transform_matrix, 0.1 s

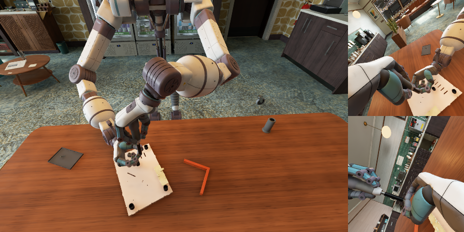R 738 -87 923, 26 94 21, 97 -25 -6, 0, tips 24 50 133, 28 66 135, 9 56 79. L 743 -84 1047, 4 5 -100, -26 96 3, 17, tips 23 -38 152, 34 -81 154, 8 -70 152. Base. Camera 1112 38 1487, -73 3 -68, 5 100 -2
right matrix: 0.006 0.966 0.258 0.738 -0.222 -0.250 0.943 -0.087 0.975 -0.063 0.213 0.923; gripper: 0.000; thumb: 0.024 0.050 0.133; index: 0.028 0.066 0.135; middle: 0.009 0.056 0.079
left matrix: -0.964 -0.265 0.038 0.743 -0.263 0.964 0.045 -0.084 -0.048 0.034 -0.998 1.047; gripper: 0.017; thumb: 0.023 -0.038 0.152; index: 0.034 -0.081 0.154; middle: 0.008 -0.070 0.152
base: 0.000 0.000 0.000

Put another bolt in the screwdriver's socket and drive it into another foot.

right matrix: 0.006 0.966 0.257 0.738 -0.221 -0.250 0.943 -0.086 0.975 -0.062 0.212 0.926; thumb: 0.026 0.058 0.128; index: 0.029 0.058 0.130; middle: 0.009 0.055 0.080
left matrix: -0.963 -0.265 0.038 0.743 -0.263 0.964 0.045 -0.084 -0.049 0.034 -0.998 1.042; gripper: 0.002; thumb: 0.027 -0.070 0.139; index: 0.030 -0.059 0.146; middle: 0.008 -0.063 0.148
